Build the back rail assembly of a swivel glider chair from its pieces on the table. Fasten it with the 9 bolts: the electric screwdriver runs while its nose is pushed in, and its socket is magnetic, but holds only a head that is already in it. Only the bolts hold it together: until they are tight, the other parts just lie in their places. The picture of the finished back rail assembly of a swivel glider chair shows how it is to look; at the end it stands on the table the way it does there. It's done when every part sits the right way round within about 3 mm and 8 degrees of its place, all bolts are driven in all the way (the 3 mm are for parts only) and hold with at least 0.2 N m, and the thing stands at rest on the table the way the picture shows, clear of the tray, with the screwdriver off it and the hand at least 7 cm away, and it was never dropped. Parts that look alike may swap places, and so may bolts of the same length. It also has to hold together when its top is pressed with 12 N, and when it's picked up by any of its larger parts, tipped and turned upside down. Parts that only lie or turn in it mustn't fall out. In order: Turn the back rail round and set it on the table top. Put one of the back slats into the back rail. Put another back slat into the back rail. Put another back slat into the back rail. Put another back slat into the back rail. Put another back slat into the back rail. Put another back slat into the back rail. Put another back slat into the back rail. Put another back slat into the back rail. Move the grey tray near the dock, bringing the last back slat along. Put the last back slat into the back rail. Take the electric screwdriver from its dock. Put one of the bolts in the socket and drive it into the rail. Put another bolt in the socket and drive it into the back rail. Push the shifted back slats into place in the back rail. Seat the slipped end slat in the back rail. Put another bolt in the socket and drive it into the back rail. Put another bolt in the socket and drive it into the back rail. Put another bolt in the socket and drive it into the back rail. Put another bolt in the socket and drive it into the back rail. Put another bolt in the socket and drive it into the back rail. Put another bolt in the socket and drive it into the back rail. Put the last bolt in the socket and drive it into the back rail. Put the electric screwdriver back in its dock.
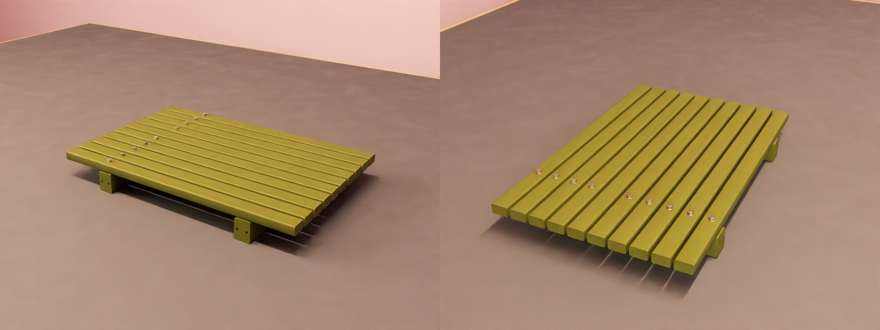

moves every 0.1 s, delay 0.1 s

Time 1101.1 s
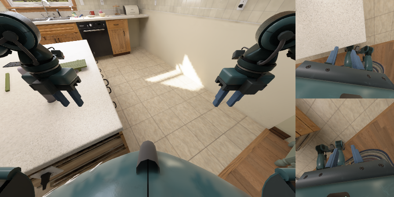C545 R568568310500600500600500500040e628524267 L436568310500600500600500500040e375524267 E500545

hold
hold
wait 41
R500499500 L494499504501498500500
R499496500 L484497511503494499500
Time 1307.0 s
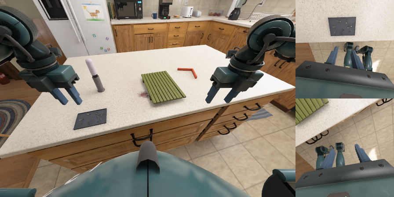C545 R568569314500600501600500502062e627525270 L436567311500600500600500500040e377541274 E500545

R501495490
hold
R500500500
hold
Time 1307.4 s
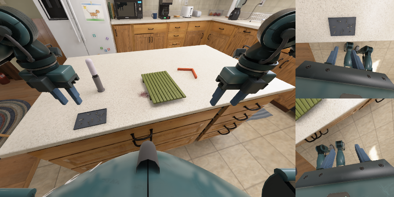C545 R568567310500600501600500500062e629525267 L436567311500600500600500500040e377541274 E500545

hold
B500502505
B499506517
B498511534
B496516550
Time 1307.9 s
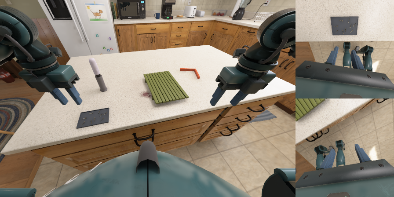C545 R568567310500600501600500500062e629525266 L435566311500600500600500500040e378541276 E500545

B495519561
B495521567
B495521568
B496520563
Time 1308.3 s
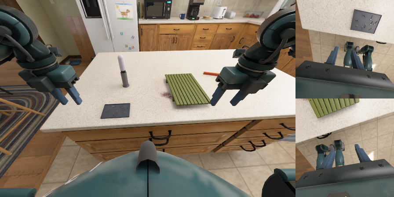C545 R568567310500600500600500500062e629525267 L436567311500600500600500500040e377541274 E500545

B496517555
B497514542
B498508526
B500503511
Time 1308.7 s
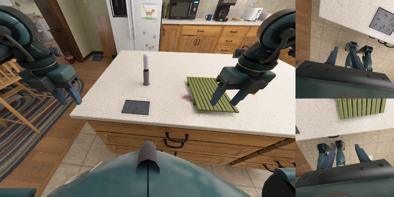C545 R568567310500600500600500500062e629525267 L436567311501600500600499500040e377541274 E500545

B502503512
B504508526
B505514544
B506518558
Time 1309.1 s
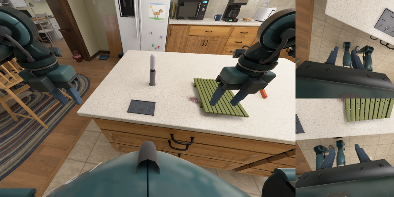C545 R568567310500600501600500500062e630525265 L435566311500600500600500500040e378541276 E500545

B507520566
B507521569
B507521566
B507518559
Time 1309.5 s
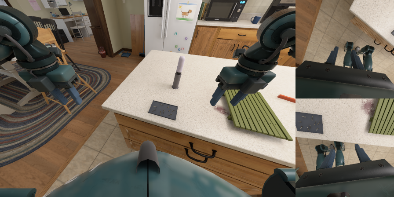C545 R568567310500600500600500500062e631525263 L435567311500600500600500500040e379541277 E500545

B505514546
B503509531
B501504513
hold
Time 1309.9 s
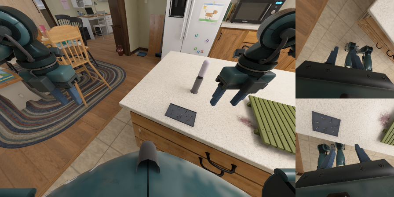C545 R568567310500600500600500500062e629525267 L436567311501600500600499500040e377541274 E500545

hold
hold
L500500500
hold
hold
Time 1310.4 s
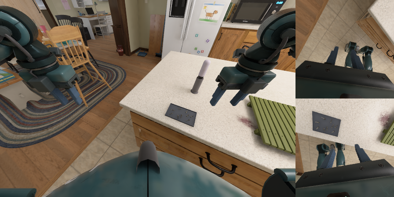C545 R568567310500600501600500500062e629525267 L436566311500600500600500500040e377541274 E500545

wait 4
R500499500 L500499500
R500494500 L500494500e500494500
R500487500e500487500 L500487500e500487500
R500481500e500480500 L500481500e500480500
R500476500e500474500 L500476500e500475500
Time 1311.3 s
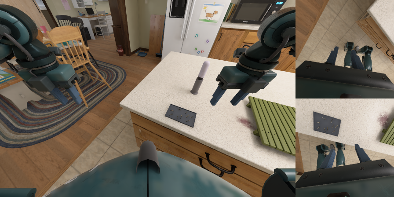C545 R568567310500600501600500500062e628525267 L436566311500600500600500500040e377541274 E500545

R500471500e500470500 L500471500e500470500
R500468500e500468500 L500468500e500467499
R500468500e501467501 L500467500e500467500
R500469500e502467502 L500469500e500469500
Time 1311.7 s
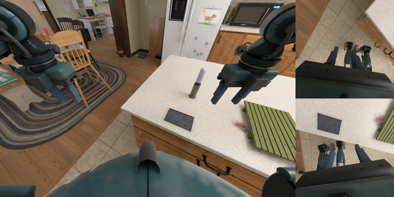C545 R568564310500600501600500500062e628520267 L436563311500600500600500500040e377536274 E500545

R500471500e502470502 L500472500e500472500
R500476500e503475503 L500476500e500476500
R500483500e503481503 L500482500e499482500
R500490500e503488503 L500490500
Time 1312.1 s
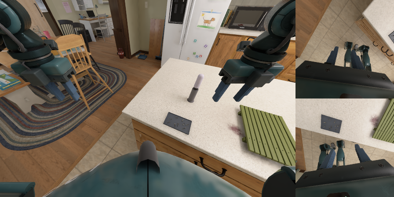C545 R568562310500600501600500500062e628520267 L436562311500600500600500500040e377537275 E500545

Le500496500
Re502499501
Le501503502
hold
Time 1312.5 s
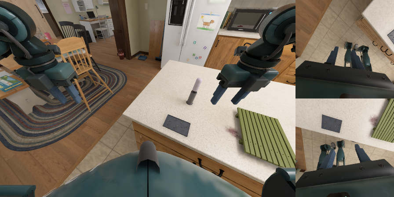C545 R568567310500600501600500500062e628524267 L436566311500600500600500500040e377540274 E500545

hold
hold
hold
hold
R502501508500499500500 L500501500
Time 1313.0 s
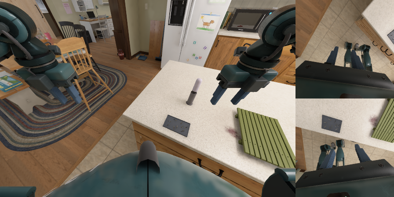C545 R568566310500600501600500500062e628524267 L436565311500600500600500500040e377540274 E500545

R503504521500497500500 L500504499
R505506535500496500500 L500505499e498498496
R508506546500495500500
R510508551500494500500
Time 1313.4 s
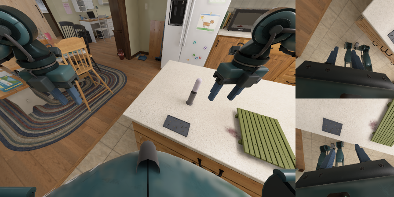C545 R569568321500600500600500505062e625524274 L436567311500600500600500500040e376540273 E500545

R511510553500493500500
R511510553501493500500
R511510554501493500500
R511510554501494500500
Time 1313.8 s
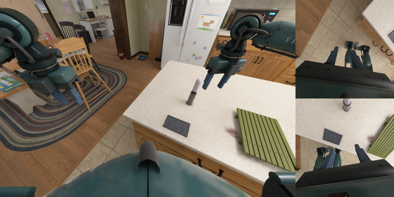C545 R574572343500600500599500515062e617525285 L436567311500600500600500500040e376540273 E500545

R511509554501494500500e473500528
R511508553501493500500
R510508553501493500500
R509508546501495500500
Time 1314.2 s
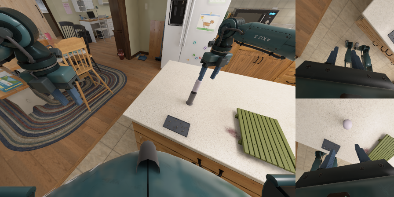C545 R578575363499600499597501523062e608526295 L436567311500600500600500500040e376540274 E500545

R507506535501496499500
R504504521502497499500
hold
R501500502
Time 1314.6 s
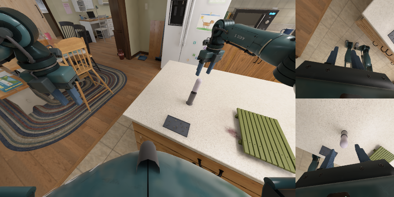C545 R581579379500600500596500529062e594528305 L436567311500600500600500500040e376540273 E500545

hold
hold
hold
hold
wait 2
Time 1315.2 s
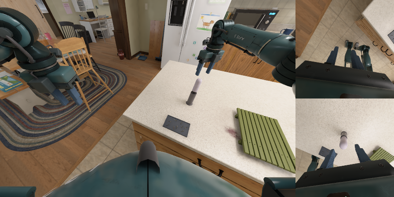C545 R581578379500600501596500529062e594528305 L436567311500600500600500500040e376540274 E500545

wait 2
R500500500500500500503
R499508499
R499521498500500500495
R499532497
R499536497500500500493
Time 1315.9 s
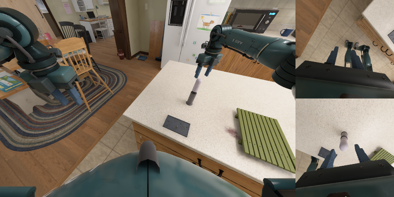C545 R581586378500600501596500529057e596532304 L436567311500600500600500500040e376540274 E500545

R499537497
R498536498500500500492
R498531498
R498523499
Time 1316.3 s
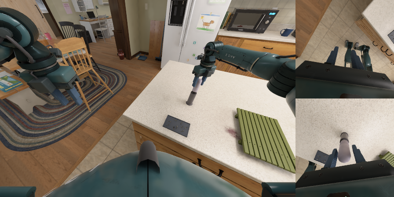C545 R580601377500600501596500529046e597538304 L436567311500600500600500500040e376540273 E500545

R500514500
R500506500
hold
R500499500500500500460
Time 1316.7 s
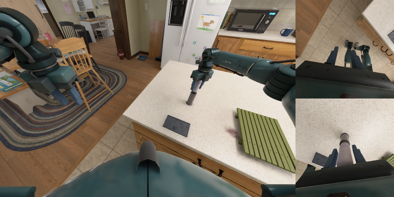C545 R580605377500600501596500529046e597540304 L436567311500600500600500500040e376540273 E500545

R500499500500500500460
R500500500500500500460
R500500500500500500465
hold
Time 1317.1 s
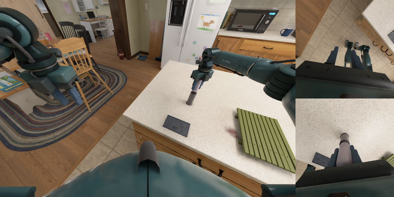C545 R580605377500600501596499529033e597540304 L436567311500600500600500500040e376540274 E500545

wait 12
R499492500
R499478501
R499463501
R499455500
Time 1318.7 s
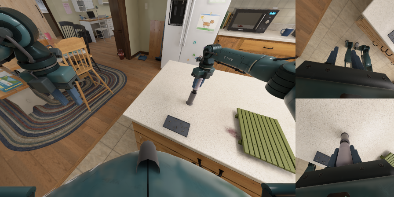C545 R580597377500600501596500529033e597537304 L436567311500600500600500500040e376540273 E500545

R500453499
R500454499
R497457498
R493459496500498500500
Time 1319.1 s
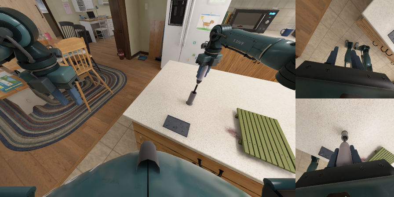C545 R579578377500600501596500529033e596528303 L436567311500600500600500500040e376540273 E500545

R481470488500495500500
R466484478500491500500e508487492
R457495471500488500500
R456498469499487501500
